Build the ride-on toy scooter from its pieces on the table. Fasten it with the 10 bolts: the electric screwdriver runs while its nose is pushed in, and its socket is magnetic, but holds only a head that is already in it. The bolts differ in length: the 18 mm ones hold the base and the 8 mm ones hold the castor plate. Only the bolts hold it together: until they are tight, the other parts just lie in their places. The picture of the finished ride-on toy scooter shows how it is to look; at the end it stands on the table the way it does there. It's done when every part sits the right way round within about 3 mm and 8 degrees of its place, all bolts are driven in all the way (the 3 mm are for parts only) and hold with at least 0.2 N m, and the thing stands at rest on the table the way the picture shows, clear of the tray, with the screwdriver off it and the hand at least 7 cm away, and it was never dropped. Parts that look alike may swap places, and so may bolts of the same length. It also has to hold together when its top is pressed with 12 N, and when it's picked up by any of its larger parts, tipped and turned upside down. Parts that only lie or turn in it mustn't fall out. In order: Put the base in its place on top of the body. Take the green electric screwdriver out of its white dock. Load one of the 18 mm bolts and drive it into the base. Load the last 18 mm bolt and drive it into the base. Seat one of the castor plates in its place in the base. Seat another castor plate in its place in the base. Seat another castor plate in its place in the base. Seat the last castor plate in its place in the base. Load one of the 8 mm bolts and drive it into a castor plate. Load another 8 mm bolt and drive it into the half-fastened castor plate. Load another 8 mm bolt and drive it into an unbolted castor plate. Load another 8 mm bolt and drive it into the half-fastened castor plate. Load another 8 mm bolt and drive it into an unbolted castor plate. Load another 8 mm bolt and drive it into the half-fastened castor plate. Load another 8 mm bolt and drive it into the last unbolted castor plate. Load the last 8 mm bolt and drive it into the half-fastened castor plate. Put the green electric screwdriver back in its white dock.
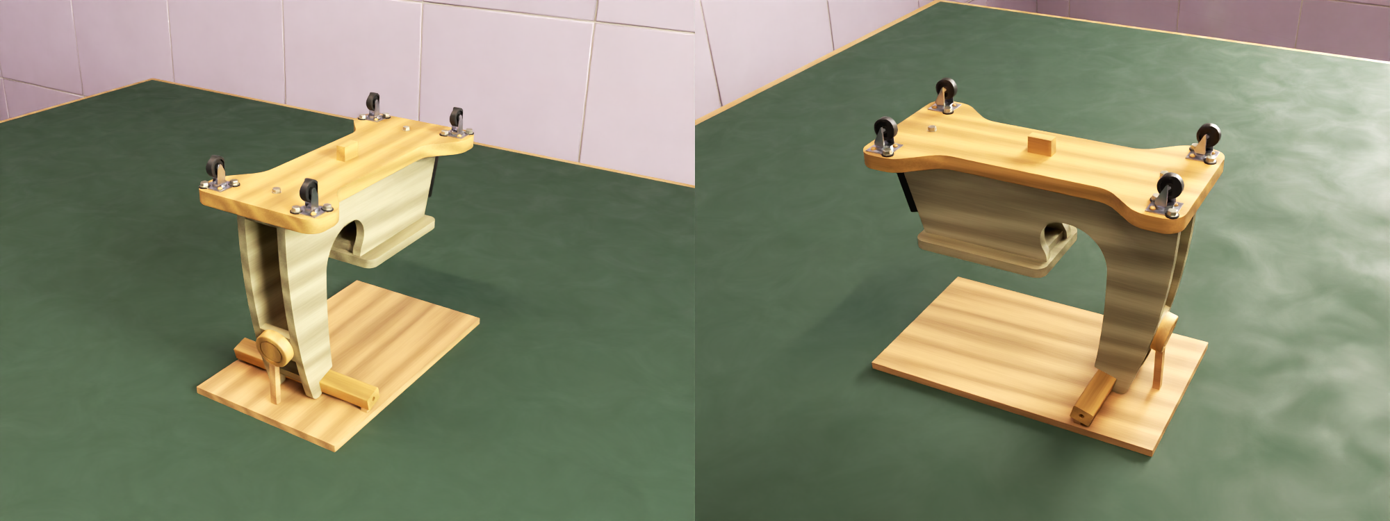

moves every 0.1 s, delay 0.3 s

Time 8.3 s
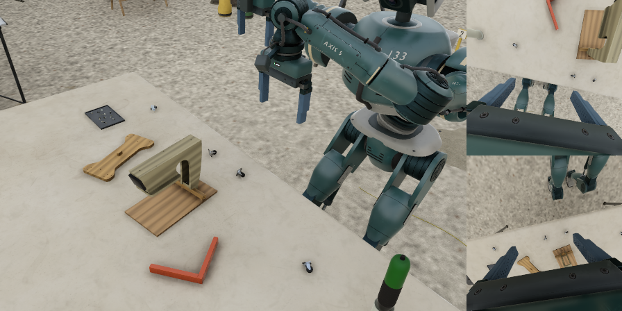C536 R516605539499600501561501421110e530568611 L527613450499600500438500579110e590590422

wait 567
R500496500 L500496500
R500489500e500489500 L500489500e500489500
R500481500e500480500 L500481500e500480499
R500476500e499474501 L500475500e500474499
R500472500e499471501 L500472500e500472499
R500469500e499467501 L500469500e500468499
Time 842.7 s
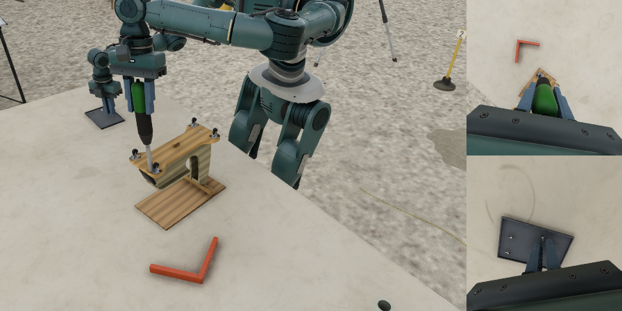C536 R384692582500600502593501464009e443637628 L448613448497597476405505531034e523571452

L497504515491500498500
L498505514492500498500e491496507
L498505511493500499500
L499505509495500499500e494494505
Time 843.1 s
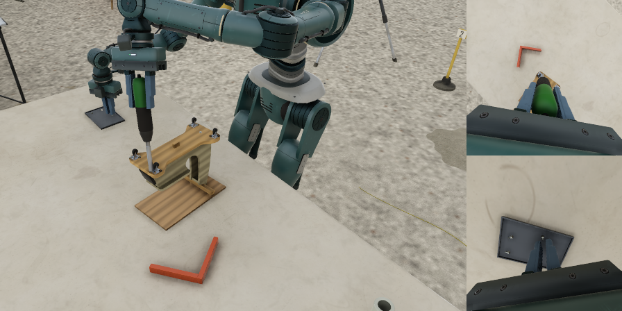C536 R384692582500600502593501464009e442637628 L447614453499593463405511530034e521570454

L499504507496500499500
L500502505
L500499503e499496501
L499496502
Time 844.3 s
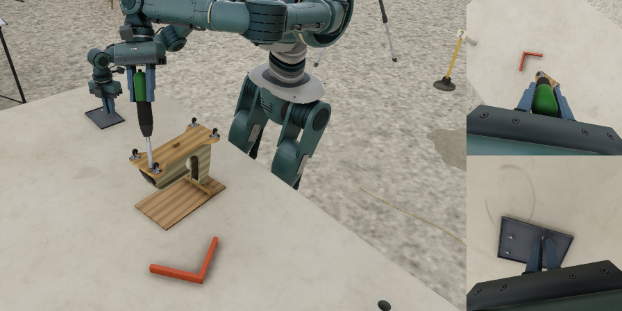C536 R384692582500600502593501464009e442637628 L446614459501587450405517528034e516565458

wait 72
R500501500500502500500
R500504501500504500500
R501505501500504500500
R501505500500503500500
R500505499
R499506499
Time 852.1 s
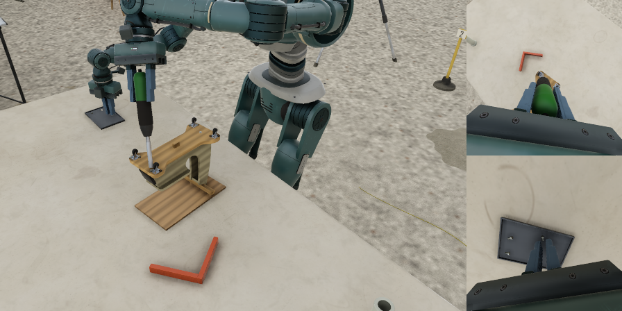C536 R384693582500600502592501462009e443637628 L446614459501587450405517528034e516565458

R499506500
R500506500
R500504500
R500500500
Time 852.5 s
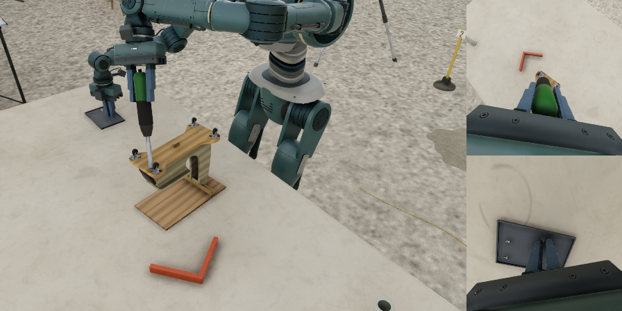C536 R384696582500600502591501459009e443638627 L446614459501587450405517528034e516565458

hold
hold
hold
hold
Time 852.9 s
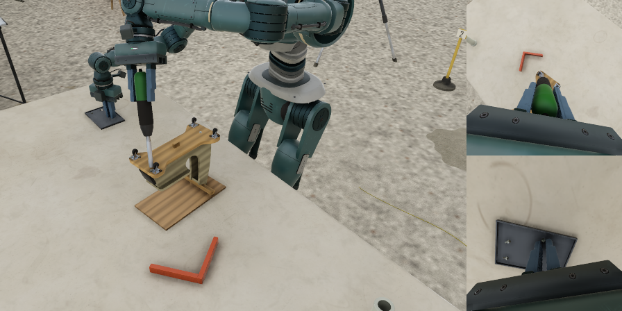C536 R384696582500600502591501459009e443638627 L446614459501587450405517528034e516565458

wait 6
R500501500
R500501500500501500491
hold
R501501500500500500500
R501501500
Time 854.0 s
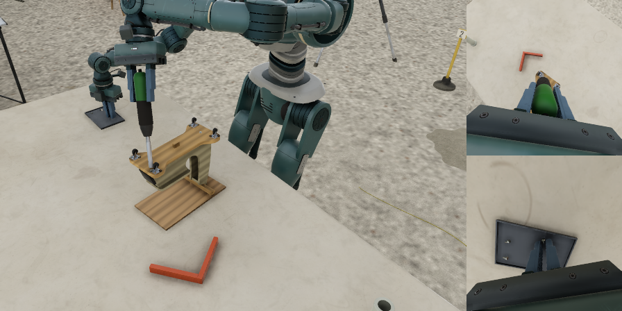C536 R384696582500600502591501459009e443638627 L446614459501587450405517528034e516565458

hold
hold
hold
hold
hold
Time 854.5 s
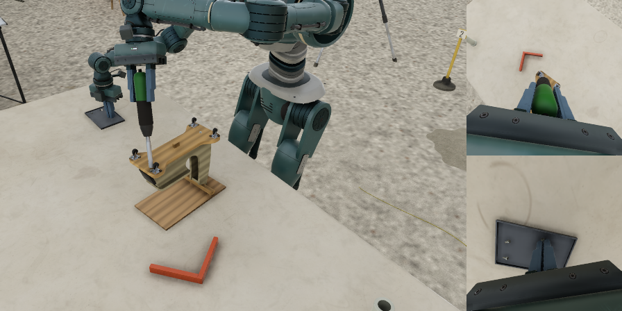C536 R384696582500600502591501459002e443638627 L446614459501587450405517528034e516565458

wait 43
R500498500 L500497498501500500500
R500492500 L500493495504500501500
R504484495497506497500 L501485488510500502500
R513478487492517492500 L503478479516500503500
R523478477489527487500 L502478488516500503500
R532481469488533483500 L499486514510500502500
R538483464488535479500 L495494538505500501500
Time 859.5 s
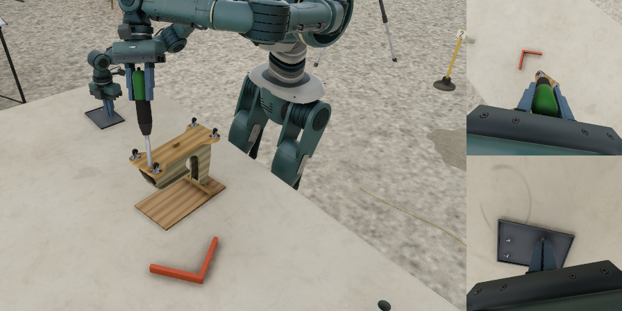C536 R384693581501600500590499456002e443638627 L446611457500590457405514529034e518564457

R541484464489535476500e517514489 L494499550503500500500
R541484464491534473500e511508499 L494502553503500500500e486491512
R540483463493533471500e509506502 L495505555504500500500
R540483463495531469500e511507499 L495505556504500501500
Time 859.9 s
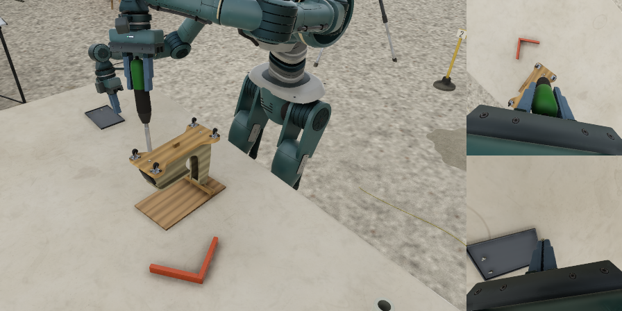C536 R397684569519596478558471424002e448643622 L446605461497596473405506531034e520563456

R540483464497529467500e517510494 L496506557504500501500
R540483464498527466500 L496505555503500501500
R539482464499525464500 L495505553503500500500
R538481464501523462500 L495505551504500500500
